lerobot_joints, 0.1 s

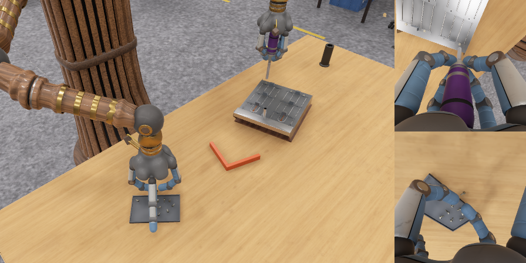R joints 50 72 -106 88 71 -74 -6, 701 -299 785, 0 -1 -100, 66 75 0, 13, tips 0 -16 163, 146 0 158, 0 16 162, -146 0 158. L joints 70 68 -88 115 70 -99 123, 600 366 952, 2 -2 -100, -15 -99 1, 20, tips 0 21 177, 23 0 178, 1 -19 177, -17 0 178. Torso joints 367. Base. Camera 1260 -660 1630, -53 51 -68, 69 72 0
{"right_j1.pos": 50.1, "right_j2.pos": 71.8, "right_j3.pos": -105.6, "right_j4.pos": 87.8, "right_j5.pos": 71.5, "right_j6.pos": -74.3, "right_j7.pos": -5.8, "right_grip.pos": 7, "right_thumb_x.pos": 0.0, "right_thumb_y.pos": -16.4, "right_thumb_z.pos": 162.6, "right_index_x.pos": 145.9, "right_index_y.pos": 0.4, "right_index_z.pos": 157.7, "right_middle_x.pos": 0.1, "right_middle_y.pos": 15.9, "right_middle_z.pos": 162.5, "right_ring_x.pos": -145.7, "right_ring_y.pos": 0.3, "right_ring_z.pos": 157.7, "left_j1.pos": 70.1, "left_j2.pos": 67.6, "left_j3.pos": -88.3, "left_j4.pos": 114.6, "left_j5.pos": 69.8, "left_j6.pos": -98.6, "left_j7.pos": 123.5, "left_grip.pos": 10, "left_thumb_x.pos": 0.0, "left_thumb_y.pos": 20.7, "left_thumb_z.pos": 177.2, "left_index_x.pos": 22.9, "left_index_y.pos": 0.4, "left_index_z.pos": 177.6, "left_middle_x.pos": 0.9, "left_middle_y.pos": -19.0, "left_middle_z.pos": 176.9, "left_ring_x.pos": -17.1, "left_ring_y.pos": 0.4, "left_ring_z.pos": 177.9, "t1.pos": 366.6, "forward.pos": 0.0, "left.pos": 0.0, "turn_left.pos": 0.0}

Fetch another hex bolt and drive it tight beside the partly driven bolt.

{"right_j1.pos": 50.0, "right_j2.pos": 72.1, "right_j3.pos": -105.0, "right_j4.pos": 87.6, "right_j5.pos": 72.0, "right_j6.pos": -74.7, "right_j7.pos": -6.2, "right_grip.pos": 6, "right_thumb_x.pos": 0.0, "right_thumb_y.pos": -15.8, "right_thumb_z.pos": 162.6, "right_index_x.pos": 146.0, "right_index_y.pos": 0.4, "right_index_z.pos": 158.0, "right_middle_x.pos": 0.1, "right_middle_y.pos": 16.0, "right_middle_z.pos": 162.5, "right_ring_x.pos": -145.6, "right_ring_y.pos": 0.3, "right_ring_z.pos": 157.8, "left_j1.pos": 70.1, "left_j2.pos": 67.7, "left_j3.pos": -88.2, "left_j4.pos": 114.7, "left_j5.pos": 69.9, "left_j6.pos": -98.7, "left_j7.pos": 123.5, "left_grip.pos": 3, "left_thumb_x.pos": 3.0, "left_thumb_y.pos": 2.7, "left_thumb_z.pos": 166.1, "left_index_x.pos": -12.1, "left_index_y.pos": 2.4, "left_index_z.pos": 153.6, "left_middle_x.pos": 5.0, "left_middle_y.pos": 4.0, "left_middle_z.pos": 162.0, "left_ring_x.pos": -0.1, "left_ring_y.pos": -1.5, "left_ring_z.pos": 167.9, "t1.pos": 366.6, "forward.pos": 0.0, "left.pos": 0.0, "turn_left.pos": 0.0}
